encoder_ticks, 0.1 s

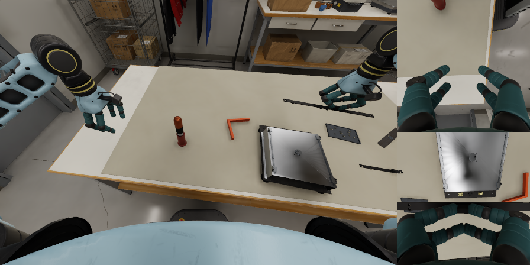R joints 84 70 -69 73 84 -104 -74, 489 -497 254, 0 2 -100, 23 97 1, 12, tips 19 -15 108, 19 13 107, -19 5 107, -19 -5 107. L joints 72 69 -58 115 90 -106 33, 422 302 251, 0 1 -100, -98 18 0, 50, tips 19 33 131, 19 -33 131, -19 -33 131, -19 33 131. Torso joints 682. Base. Head 0 55. Camera 126 -1 611, 57 0 -82, 0 -100 0
3000,2841,1263,2882,3008,869,1201,12,19,-15,108,19,13,107,-19,5,107,-19,-5,107,2866,2834,1389,3352,3075,840,2429,50,19,33,131,19,-33,131,-19,-33,131,-19,33,131,682,0,0,2048,2048,2675

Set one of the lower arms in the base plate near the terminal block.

2995,2842,1261,2886,3009,875,1205,0,19,-8,104,19,2,99,-19,-5,98,-19,6,98,2866,2835,1389,3352,3075,840,2428,50,18,33,131,19,-33,131,-19,-34,131,-19,33,131,682,0,0,2048,2047,2675
